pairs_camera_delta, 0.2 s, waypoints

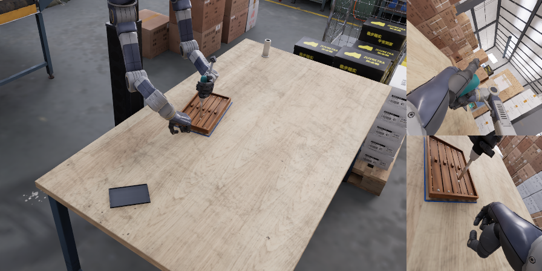R -102 -9 1693, -7 78 62, 88 -24 40, 4, tips 18 33 106, 18 61 108, 6 44 75, -10 40 66, -21 39 60. L -39 -223 1705, -73 13 -67, -65 -45 61, 0, tips 65 -96 78, 21 -39 83, 5 -30 71, -11 -28 65, -29 -47 75. Base. Camera 1115, 7 -78 -62

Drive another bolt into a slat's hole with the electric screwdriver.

R: position x=+0 y=+0 z=+0 rotation rx=+0.0 ry=+0.0 rz=-0.1 grip=+1 thumb thumb_x=+0 thumb_y=+0 thumb_z=+0 index index_x=+0 index_y=-1 index_z=+0 middle middle_x=+0 middle_y=+0 middle_z=+0 ring ring_x=+0 ring_y=+0 ring_z=+0 little little_x=+0 little_y=+0 little_z=+1 | L: position x=+0 y=+2 z=+1 rotation rx=+0.1 ry=+0.1 rz=-0.2 thumb thumb_x=+0 thumb_y=+1 thumb_z=+2 index index_x=+1 index_y=-1 index_z=-5 middle middle_x=+0 middle_y=-2 middle_z=-6 ring ring_x=+0 ring_y=-2 ring_z=-3 little little_x=+0 little_y=+0 little_z=-1 | base forward=+0 left=+0 turn_left=+0.0
